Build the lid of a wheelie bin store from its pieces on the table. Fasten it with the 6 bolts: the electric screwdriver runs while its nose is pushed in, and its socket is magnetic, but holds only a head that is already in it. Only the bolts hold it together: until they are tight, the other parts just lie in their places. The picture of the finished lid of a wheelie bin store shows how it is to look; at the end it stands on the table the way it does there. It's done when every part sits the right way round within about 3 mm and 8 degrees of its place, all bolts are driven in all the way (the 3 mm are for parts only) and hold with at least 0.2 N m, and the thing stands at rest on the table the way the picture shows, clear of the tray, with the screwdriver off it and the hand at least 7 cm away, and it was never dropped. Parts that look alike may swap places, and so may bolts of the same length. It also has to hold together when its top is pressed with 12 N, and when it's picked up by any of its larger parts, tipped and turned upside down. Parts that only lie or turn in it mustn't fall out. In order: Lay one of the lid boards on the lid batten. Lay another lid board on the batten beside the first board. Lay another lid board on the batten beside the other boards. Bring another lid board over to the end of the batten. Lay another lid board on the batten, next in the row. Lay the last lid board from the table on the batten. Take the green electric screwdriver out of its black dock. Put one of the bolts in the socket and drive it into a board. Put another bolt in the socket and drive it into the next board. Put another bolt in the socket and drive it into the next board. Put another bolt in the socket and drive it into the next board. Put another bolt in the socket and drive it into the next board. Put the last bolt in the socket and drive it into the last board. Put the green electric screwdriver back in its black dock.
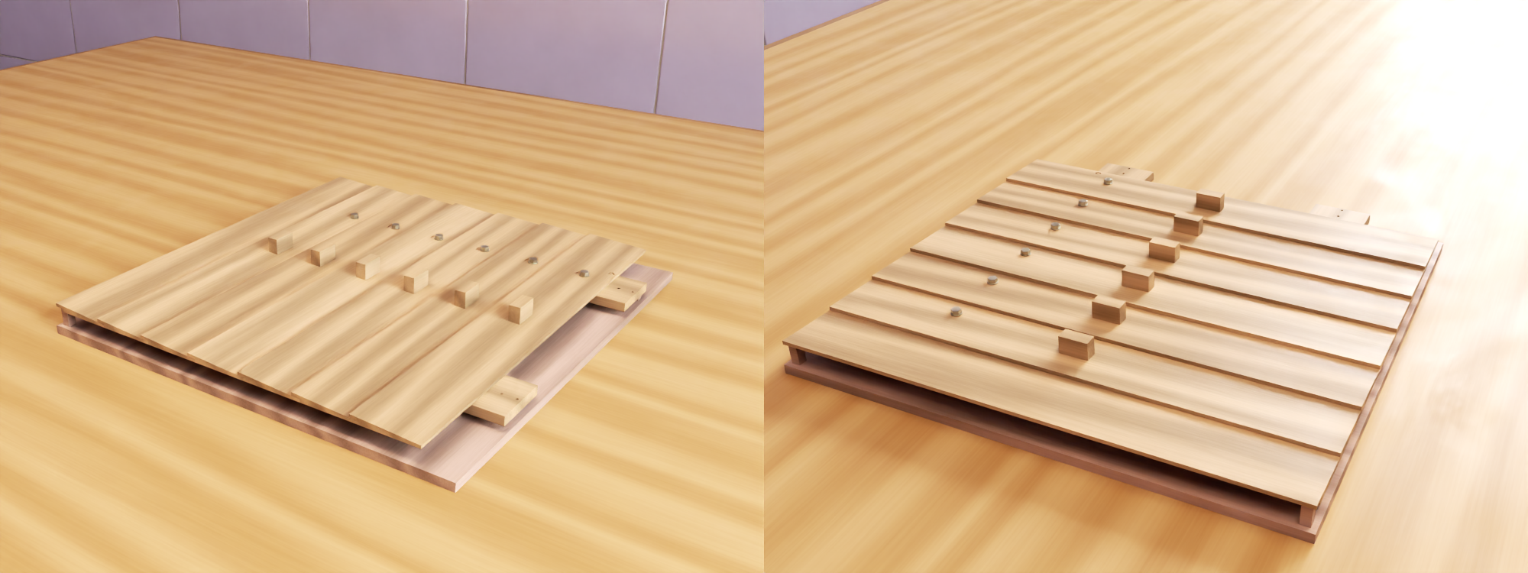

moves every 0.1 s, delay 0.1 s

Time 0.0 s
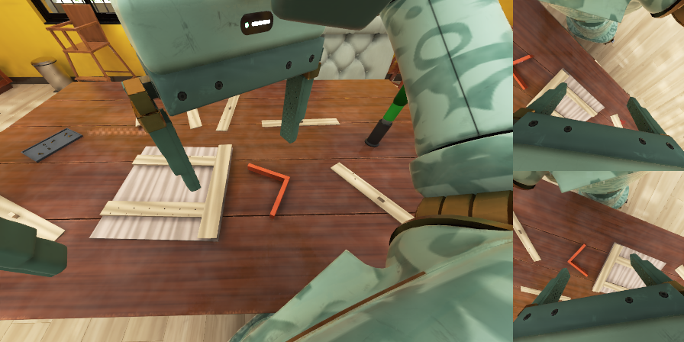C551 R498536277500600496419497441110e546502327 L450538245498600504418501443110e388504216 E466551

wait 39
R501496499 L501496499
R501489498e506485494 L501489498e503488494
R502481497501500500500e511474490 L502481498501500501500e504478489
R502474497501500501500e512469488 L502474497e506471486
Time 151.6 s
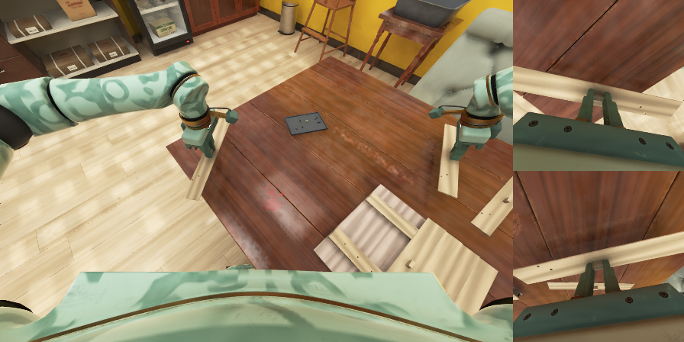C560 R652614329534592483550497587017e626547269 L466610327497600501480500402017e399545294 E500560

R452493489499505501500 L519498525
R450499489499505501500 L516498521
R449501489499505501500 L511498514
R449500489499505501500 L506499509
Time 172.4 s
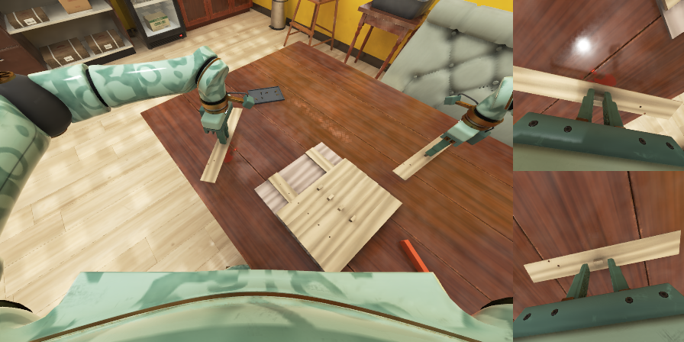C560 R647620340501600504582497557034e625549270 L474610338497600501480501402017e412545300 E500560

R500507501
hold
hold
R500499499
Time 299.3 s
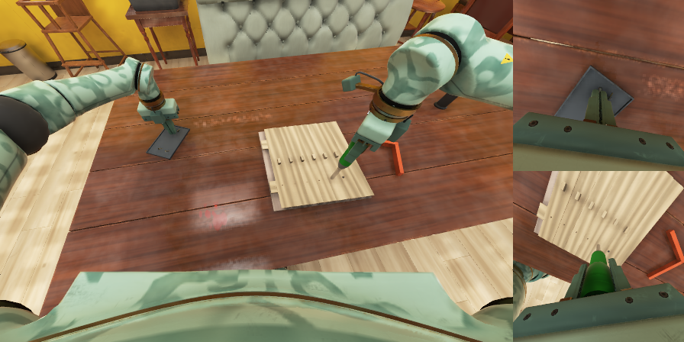C560 R555588313500600504558497582037e622537277 L419626363501600496599500515002e401549295 E500560

R500503500
hold
hold
hold
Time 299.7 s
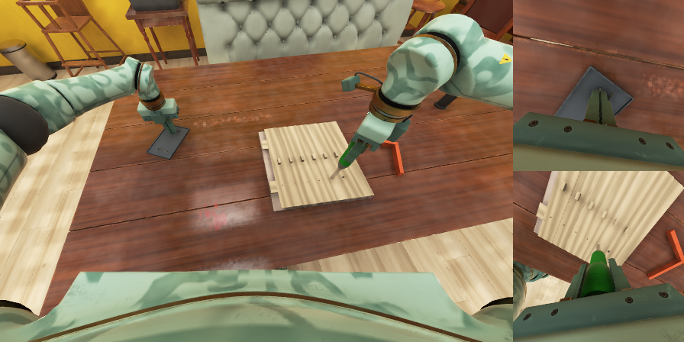C560 R555588313500600503558497582037e622537277 L419626363501600496599500515002e401549295 E500560

hold
hold
R499503500
hold
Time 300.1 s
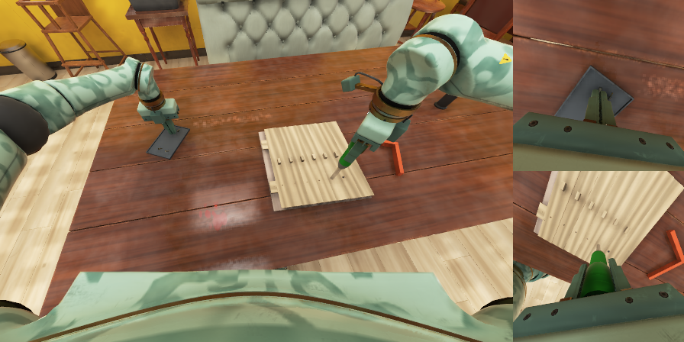C560 R555588313500600503558497582037e622537277 L419626363501600496599500515002e401549295 E500560

hold
R500502499
hold
R500503499
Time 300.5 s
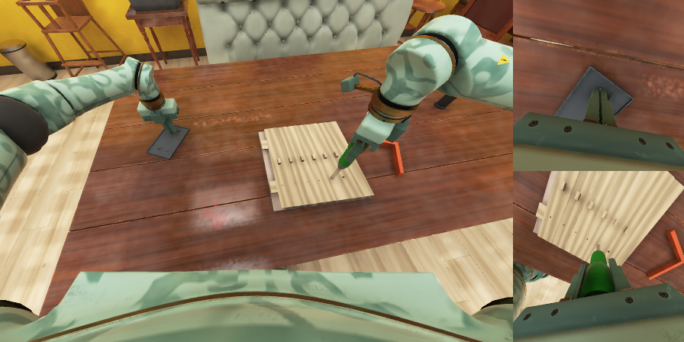C560 R555588313500600504558497582037e622537277 L419626363501600496599500515002e401549295 E500560

hold
hold
hold
hold
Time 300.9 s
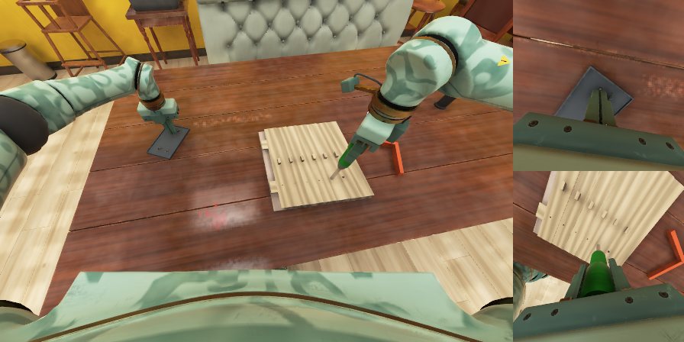C560 R555588313500600504558497582037e622537277 L419626363501600496599500515002e401549295 E500560

R501503499
hold
R500503500
hold
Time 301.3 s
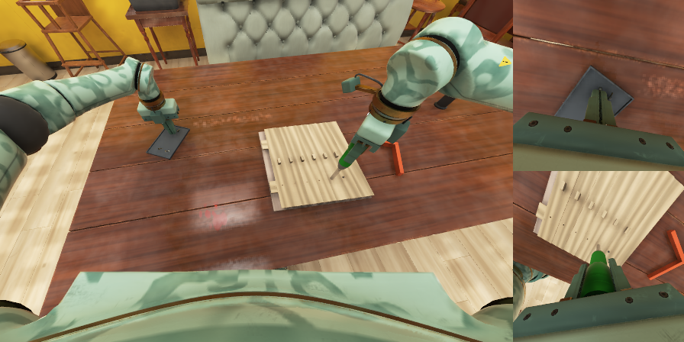C560 R556588313499600504558497582037e622537276 L419626363501600496599500515002e401549295 E500560

hold
hold
hold
R500503499
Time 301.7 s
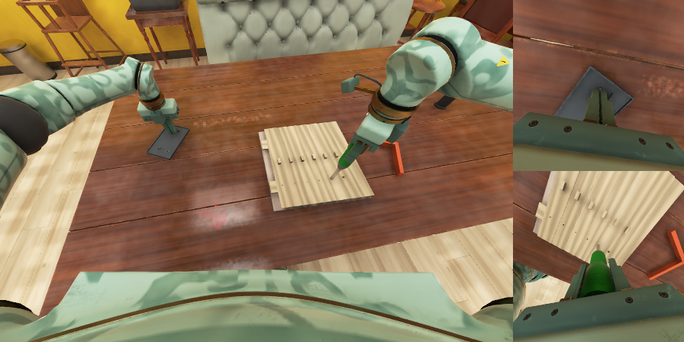C560 R556588313500600503558497582037e622537277 L419626363501600496599500515002e401549295 E500560

hold
hold
hold
R500503500
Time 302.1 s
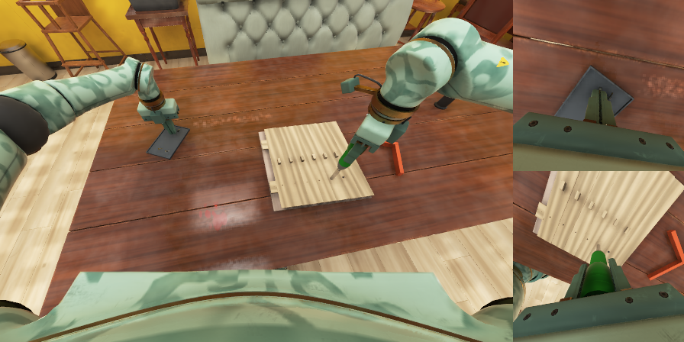C560 R556589313500600504558497582037e622537277 L419626363501600496599500515002e401549295 E500560

hold
hold
hold
R500503499
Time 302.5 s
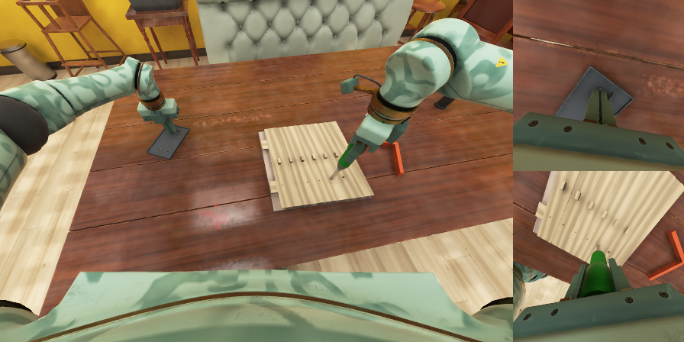C560 R555589313500600503557497582037e622537277 L419626363501600496599500515002e401549295 E500560

hold
hold
hold
R500503500
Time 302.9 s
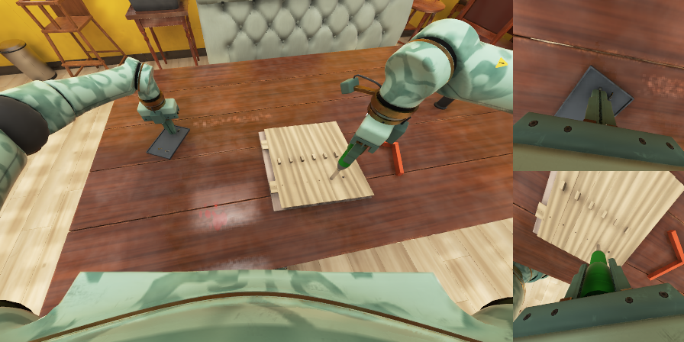C560 R555589313500600504557497582037e622537277 L419626363501600496599500515002e401549295 E500560

hold
hold
hold
hold
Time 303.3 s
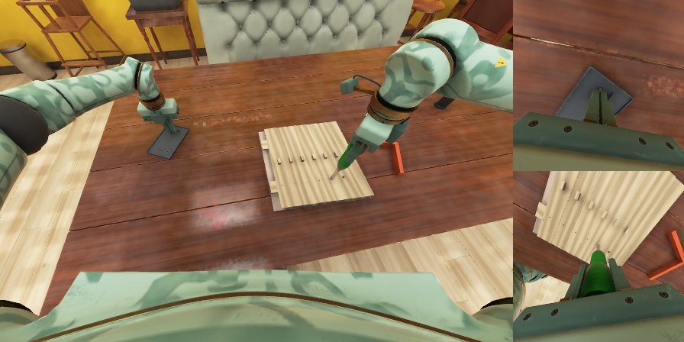C560 R555589313500600504557497582037e622537277 L419626363501600496599500515002e401549295 E500560

R500504499
hold
hold
hold
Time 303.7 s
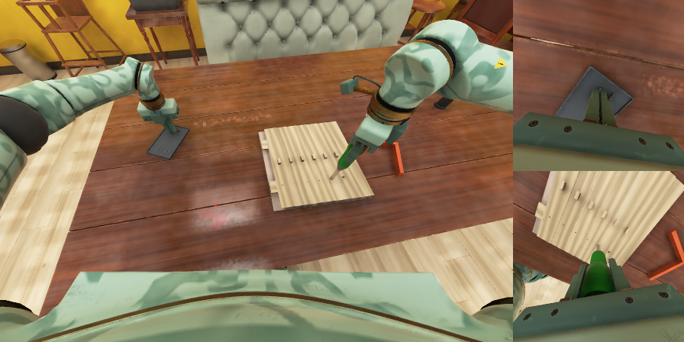C560 R555589313500600504557497582037e622537277 L419626363501600496599500515002e401549295 E500560

hold
hold
R500503500e500509500
R500501500
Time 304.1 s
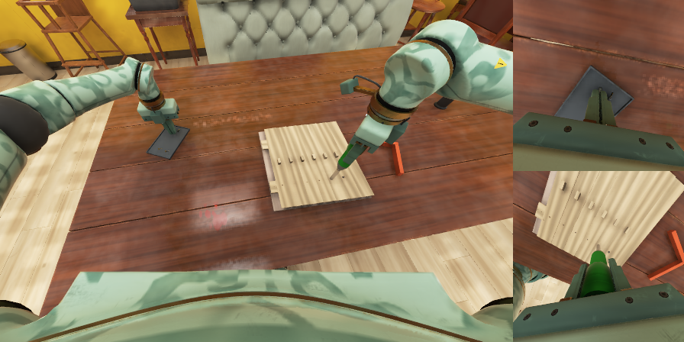C560 R555589313500600504557497582037e622537277 L419626363501600496599500515002e401549295 E500560

R500499499500499500500
R500497499500498500500
R500496500500498500500
R501495500499498500500
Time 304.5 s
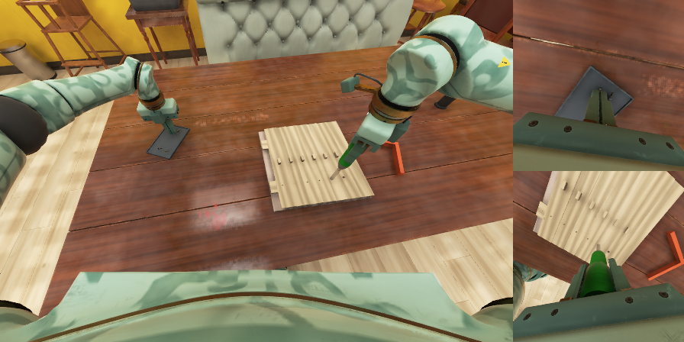C560 R555588313500600504556497583037e622538277 L419626363501600496599500515002e401549295 E500560

R500492500
R500493499
R499496500
hold
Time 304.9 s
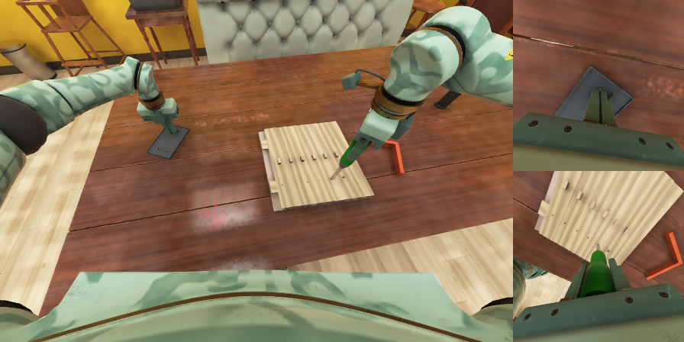C560 R555586313500600503555498584037e622537277 L419626363501600496599500515002e401549295 E500560

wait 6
R500498499 L500500500
R499495499500501500500 L500497500
R497491500500502500500 L500493499500501500500
R492484503500505500500 L504486498500503498500
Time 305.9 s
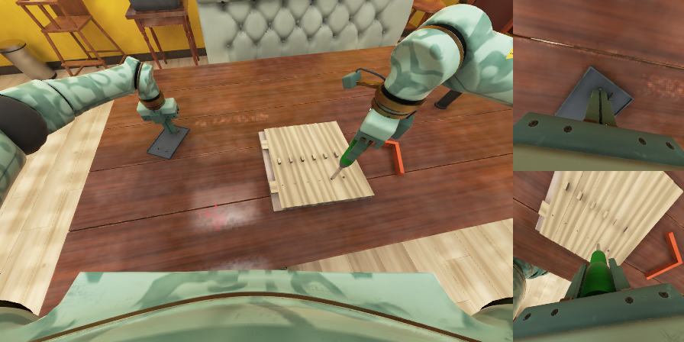C560 R555585313500600503555498583037e622537277 L419626363500600496599500515002e401548294 E500560

R486478505500510500500 L510480496501506495500
R475474510501515500500 L518475493501512490500
R466473514501519500500 L527474489502518486500
R460474516500522500500 L538477488504522482500
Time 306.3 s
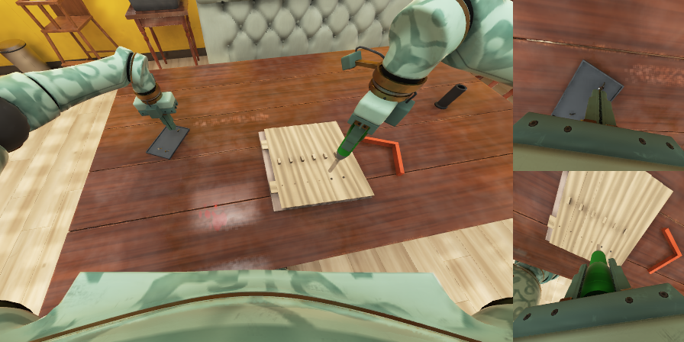C560 R549577316500600503567498575037e616534283 L423618361507600497600493504002e397545293 E500560

R457476517500523500500 L546482486506525479500
R456477517501523500500 L551488484508527477500
R456476518501523500500 L553492483511527476500
R457476518501523500500 L553492482514526476500
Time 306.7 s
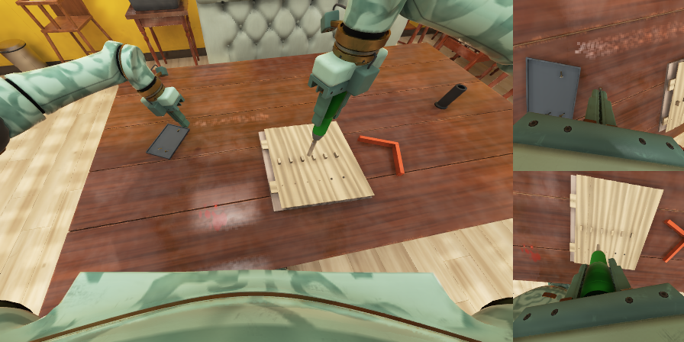C560 R532567323502600502588497548037e599529296 L442610356534594498589467468002e392546289 E500560

R458477518501523500500 L553492482516525476500
R461482516501521500500 L554493482517523476500
R465487515501517501500 L555494483519521476500
R472496512501512501500 L556493482522520476500
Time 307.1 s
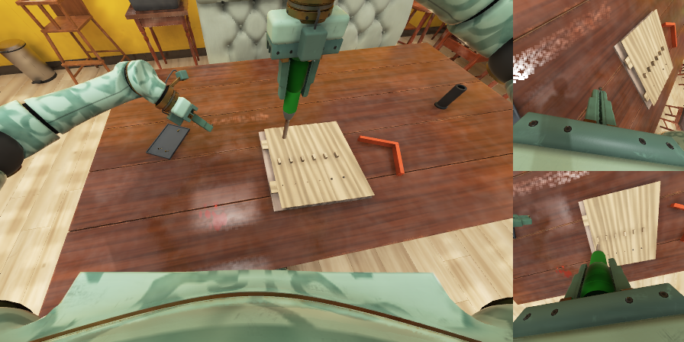C560 R515558331504600502599496517037e580523303 L466606348563578499556454431002e391555285 E500560

R480503508501508500500 L555492480523518476500
R489506505 L553491480524515477500
R494505503 L551490481525513477500
R498503501 L546490482524511479500
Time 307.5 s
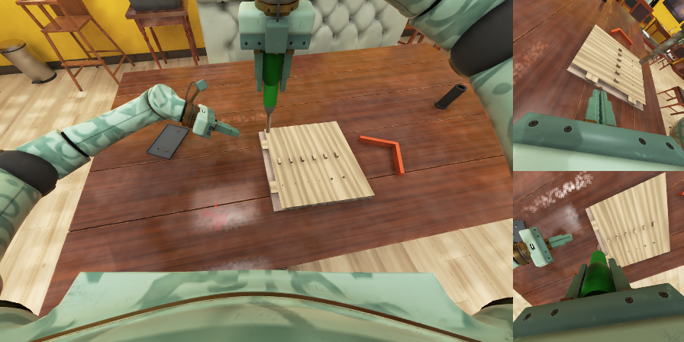C560 R506559335504600502600496503037e570523305 L489602340585553501520469407002e395569282 E500560

L539492485521508481500
L528494489515505486500
L518496493510503491500
L509498497
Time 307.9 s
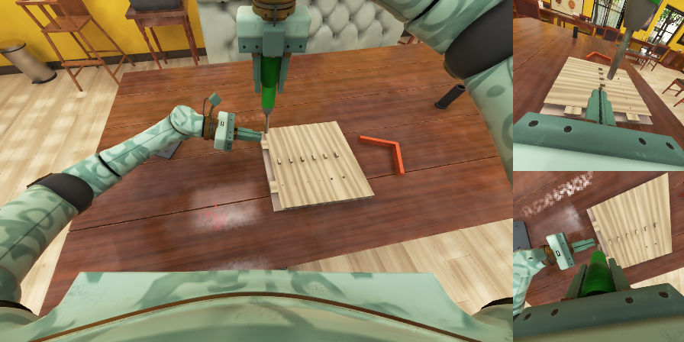C560 R506560336504600502600496504037e569523305 L505599334596528502503496400002e403582279 E500560

L503499499
hold
hold
hold
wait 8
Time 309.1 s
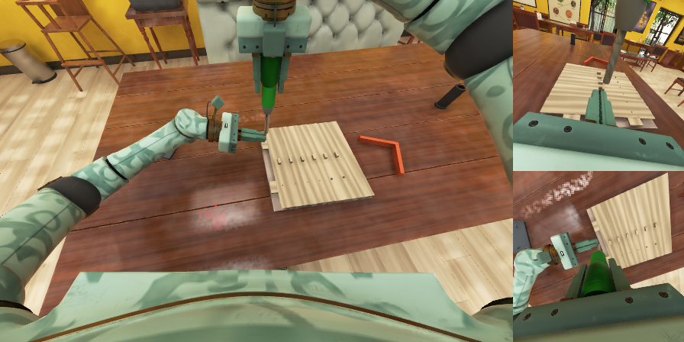C560 R506560336504600502600496504037e570523305 L507598333597525502502500400002e404583278 E500560

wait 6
R500499500
R500502503
R500505504
R499505503 L500499499
R499503501
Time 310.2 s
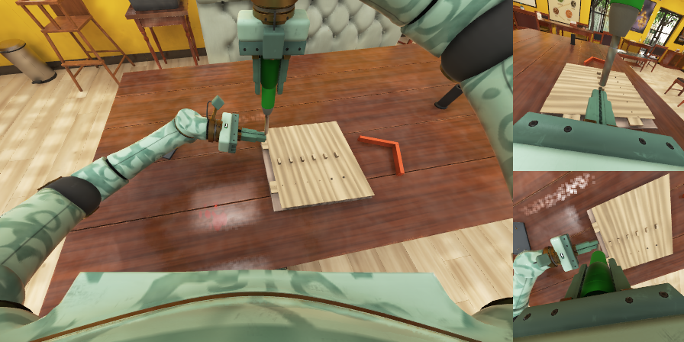C560 R506562337504600502600496504037e569524305 L507598333597525502502500400002e404583278 E500560

R500502499
R500502498500496500500
R500501499500483500500e500502500
R500500499500471500500
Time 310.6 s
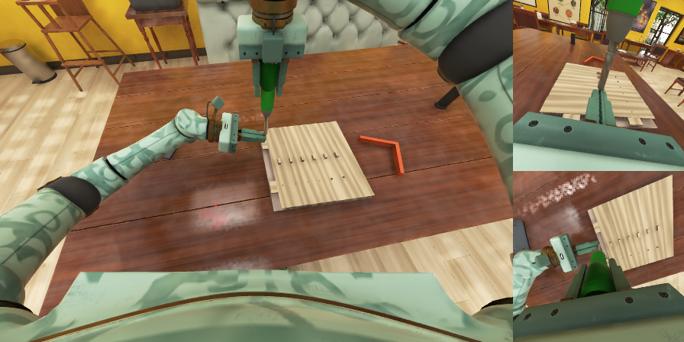C560 R505563337504600502599496510037e569525305 L507599333597526502502500400002e404583278 E500560

R501500499500466500500 L500498499501500499500
R502500499500465500500
R501500500500465500500
R499500500500465500500
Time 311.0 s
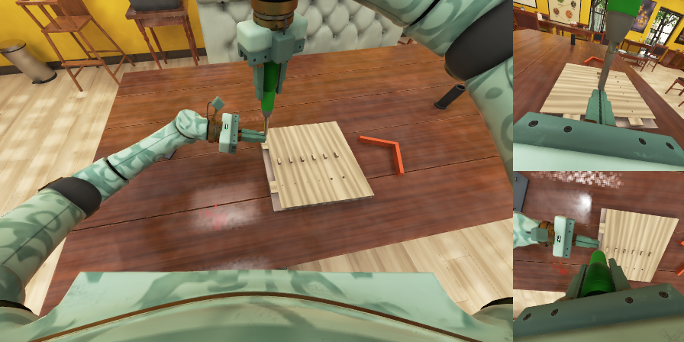C560 R504563337501600503582497557037e570524305 L507599333597525502502501400001e405584278 E500560

R498500499500466500500
R499500498500465500500
R501500498500465500500
R501500499500465501500e502498499
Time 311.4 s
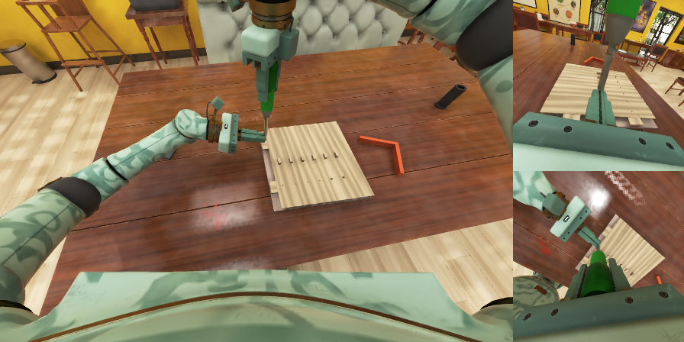C560 R502563335500600503543497590037e570520305 L507599333597525502502501400002e404584278 E500560

R501500499500465500500
R500500499500465500500
R500501499499466499500
R501501500499470499500 L500498500
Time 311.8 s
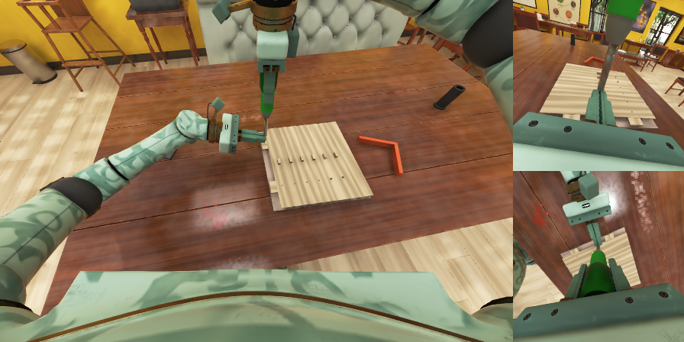C560 R502564334498600502492497600037e571519304 L507599333597525502502501400002e405584278 E500560

R501500499500482500500
hold
hold
hold
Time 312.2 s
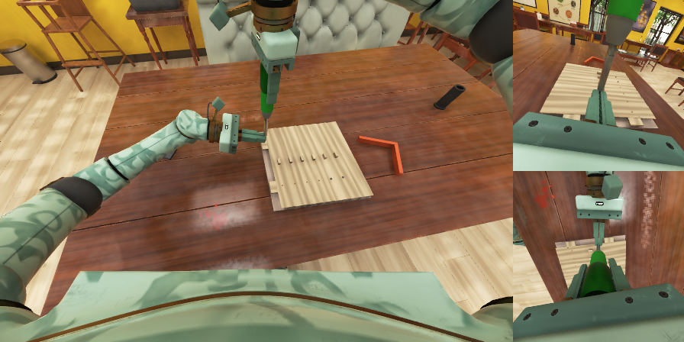C560 R502564333497600502470497595037e571518304 L507599333597525502502501400002e405584279 E500560

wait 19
R500499499
L500499499500500500514
R500499499 L500499499500500500507
hold
R500497499
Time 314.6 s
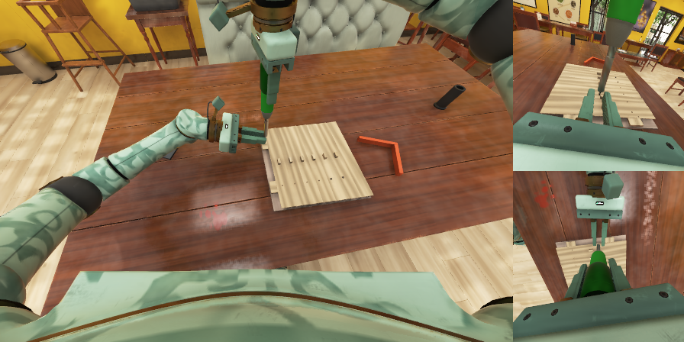C560 R502565333497600501470498596037e570517304 L507599333597525502502501400016e405584279 E500560

hold
hold
hold
hold
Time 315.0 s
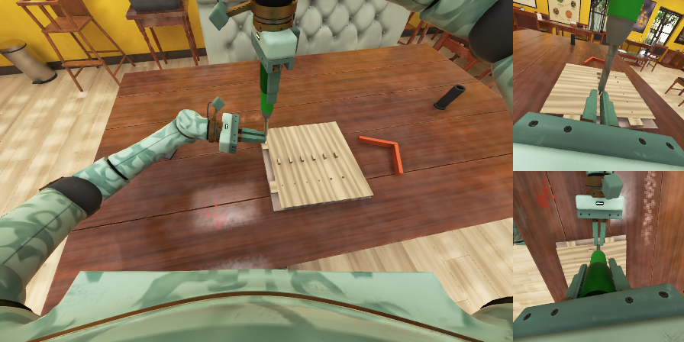C560 R502564333497600501471498596037e570517304 L507599333597525502502501400008e405584279 E500560

hold
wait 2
R500496499
R500493499
R502490498500501500500
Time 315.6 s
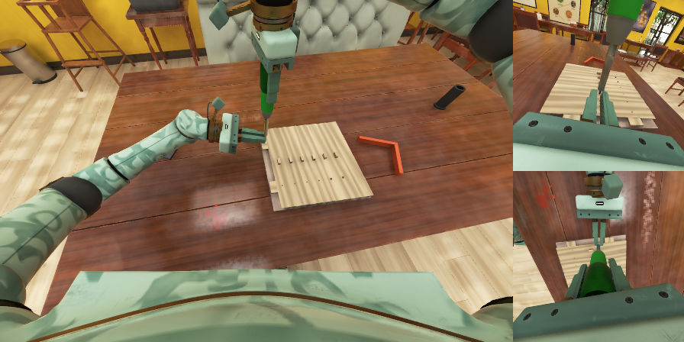C560 R502564333497600502471498596037e570517304 L507599333597525502502501400008e405584278 E500560

R505488496500503500500
R512490492500508500500 L497500500497499501500
R518495488500513500500 L493501501493498503500
R527503484500517500500e530510496 L486502503486496507500
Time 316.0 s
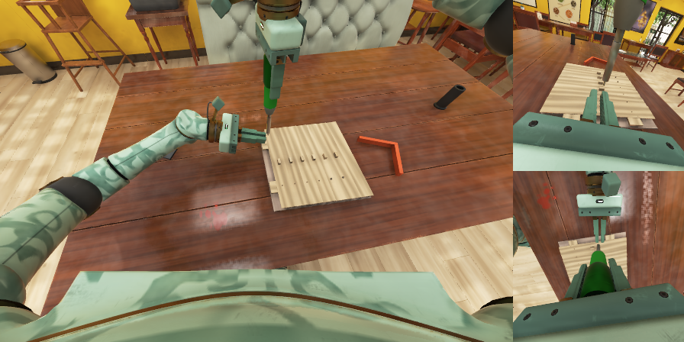C560 R505560332497600502476498597037e573515303 L507599333597526502502499400008e405583278 E500560

R534511480499521500500 L478503504479493511500
R538516477499524500500 L471505505473490514500
R539516475500525500500 L466505505469488515500
R539517475500525500500 L464506505468485516500
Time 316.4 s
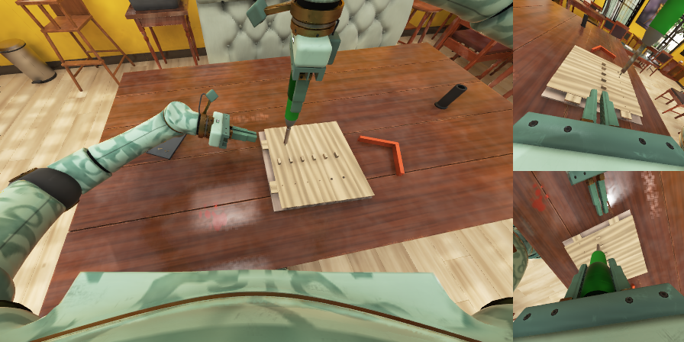C560 R518564325498600502506498600037e589520300 L498600335592540502514471405008e397575280 E500560

R539518475499525500500 L464506505469483517500
R537519477499524499500 L463506506469481517500
R533517478499521499500 L463506506471479517500
R527515482499516500500 L462505506473477517500
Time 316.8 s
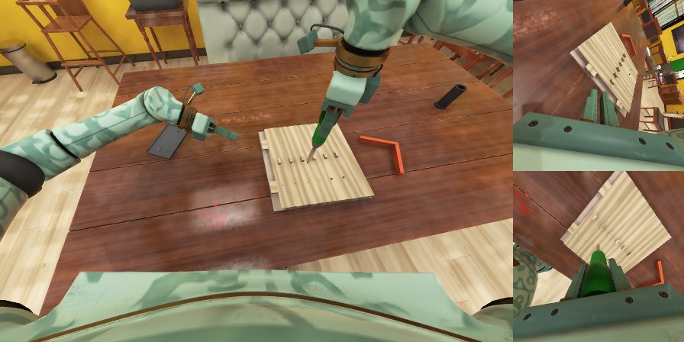C560 R535572316499600504542497591037e606528292 L482604338580560500546439435008e390564281 E500560

R521514486499511500500 L462505505474475517500
R514510491500507500500 L463505505475473517500
R507506496 L463505505477472517500
R503502498 L462505505479471517500
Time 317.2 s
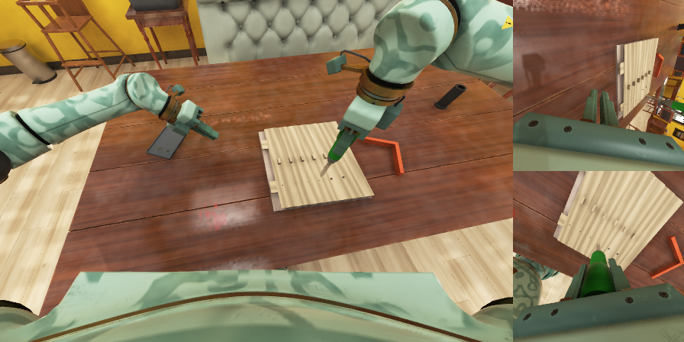C560 R545579311499600503558498582037e615533284 L466607341563577499576438484008e386554282 E500560

R501500499 L462506504481470518500
L463505504483469518500
L463504505486468517500e500483503
L463505505488466517500
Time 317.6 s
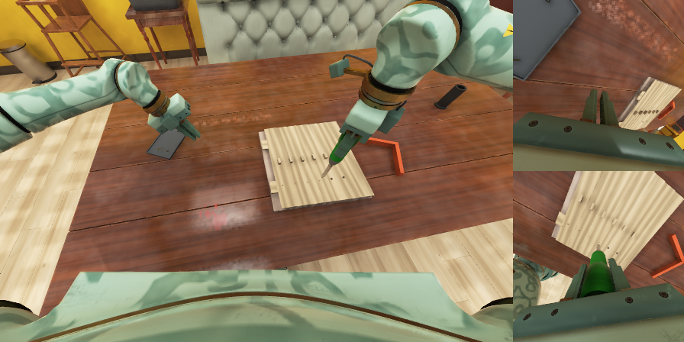C560 R546580311500600503558498581037e616534284 L449610344543590499584461537008e385547282 E500560

L463505504489466517500
L464505505492466517500
L464505506494467517500
L467508505496472514500
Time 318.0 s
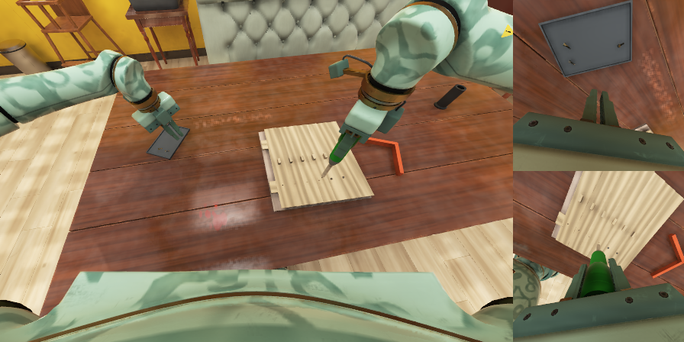C560 R546580311500600503558498581037e616534284 L432613346520598499560488579008e385542283 E500560

L471511504498479510500
L477514503499487507500
L483514502500494504500
L489512501
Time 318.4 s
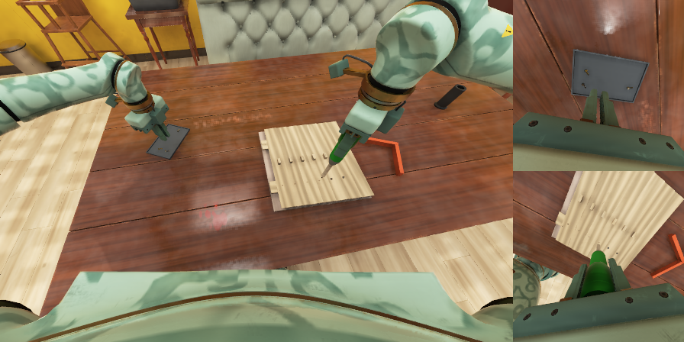C560 R546580311500600503558498581037e616534284 L418617348505600499532499595008e386543284 E500560

L494508501
L497503500500500500500
hold
hold
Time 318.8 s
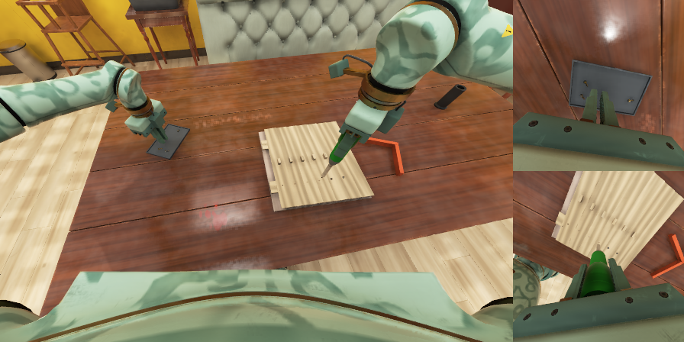C560 R546580311500600503558498581037e616534284 L415621348503600499530500595008e386544284 E500560

hold
hold
hold
hold
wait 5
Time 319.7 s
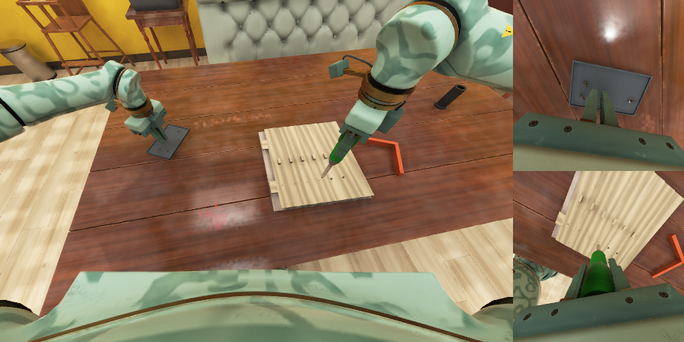C560 R546580311500600503558498581037e616534284 L415621348503600499530500595008e386544284 E500560

hold
hold
hold
hold
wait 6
